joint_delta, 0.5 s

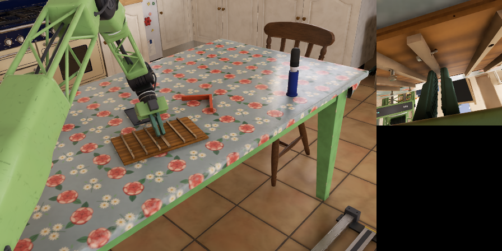R joints 3 61 83 -23 78 -20, 846 -141 12, -62 -35 -70, 50 -87 0, 8. Torso joints 609. Base. Camera -150 -360 633, 86 10 -50, 8 -99 -7

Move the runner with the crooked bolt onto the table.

R501488501500510495496
